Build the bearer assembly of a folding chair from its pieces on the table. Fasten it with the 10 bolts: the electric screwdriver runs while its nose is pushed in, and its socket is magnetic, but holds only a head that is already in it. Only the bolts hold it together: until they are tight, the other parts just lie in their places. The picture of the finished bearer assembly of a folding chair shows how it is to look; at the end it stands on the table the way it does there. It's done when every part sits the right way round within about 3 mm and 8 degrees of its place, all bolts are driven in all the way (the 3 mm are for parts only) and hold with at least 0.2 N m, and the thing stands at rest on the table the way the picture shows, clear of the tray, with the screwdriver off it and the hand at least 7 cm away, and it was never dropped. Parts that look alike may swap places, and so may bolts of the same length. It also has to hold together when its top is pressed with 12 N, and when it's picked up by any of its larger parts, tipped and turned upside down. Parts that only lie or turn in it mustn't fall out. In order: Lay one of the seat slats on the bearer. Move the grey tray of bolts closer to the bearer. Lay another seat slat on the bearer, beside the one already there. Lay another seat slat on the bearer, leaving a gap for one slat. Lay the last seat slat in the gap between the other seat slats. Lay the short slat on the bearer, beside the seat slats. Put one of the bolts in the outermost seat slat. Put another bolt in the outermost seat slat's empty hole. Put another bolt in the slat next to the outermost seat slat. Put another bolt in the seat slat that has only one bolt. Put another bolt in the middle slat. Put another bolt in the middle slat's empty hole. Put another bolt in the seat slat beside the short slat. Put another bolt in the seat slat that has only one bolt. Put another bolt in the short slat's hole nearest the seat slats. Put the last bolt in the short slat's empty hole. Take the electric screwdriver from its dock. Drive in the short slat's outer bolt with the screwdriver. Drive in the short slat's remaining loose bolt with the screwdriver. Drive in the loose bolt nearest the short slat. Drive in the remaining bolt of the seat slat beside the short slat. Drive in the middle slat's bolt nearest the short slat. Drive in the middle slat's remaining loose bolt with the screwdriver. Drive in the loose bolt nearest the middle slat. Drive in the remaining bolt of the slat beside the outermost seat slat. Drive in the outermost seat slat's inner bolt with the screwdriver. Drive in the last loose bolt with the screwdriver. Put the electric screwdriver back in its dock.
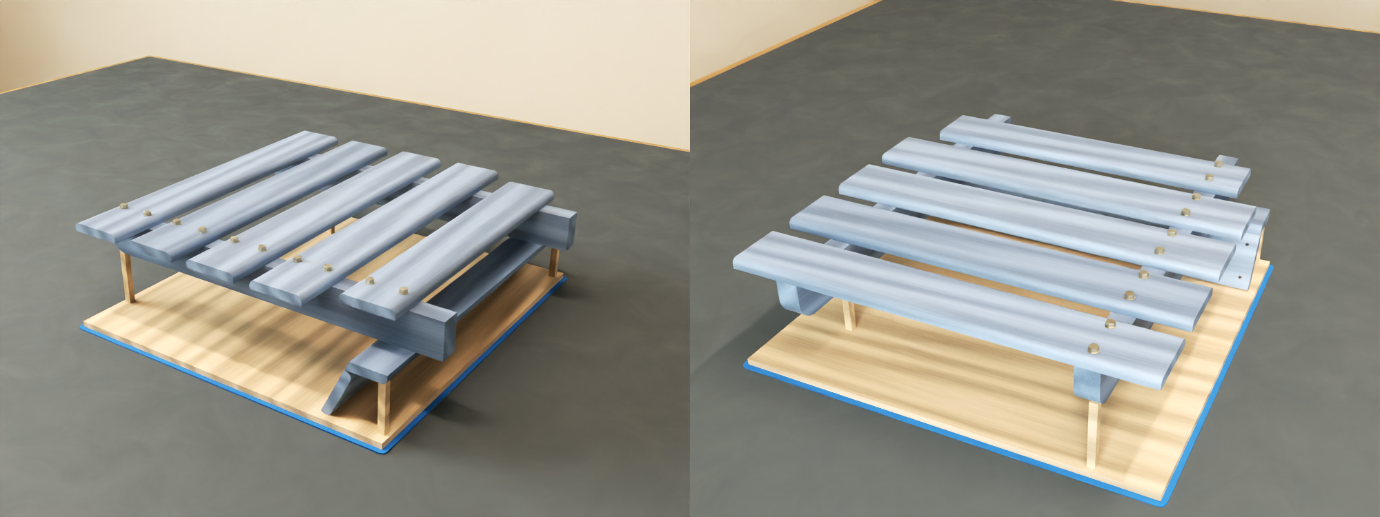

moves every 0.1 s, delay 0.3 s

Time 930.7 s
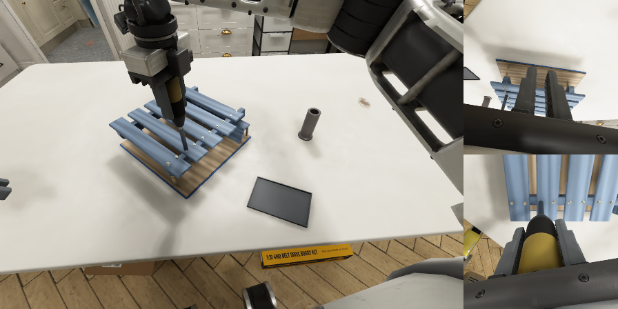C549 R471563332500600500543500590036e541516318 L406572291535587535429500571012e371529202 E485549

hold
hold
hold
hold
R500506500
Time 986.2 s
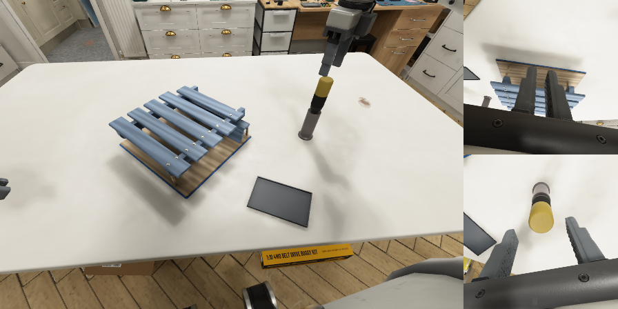C549 R561560369500600500571500570060e593520306 L406572291535587535429500571012e371529202 E485549

done
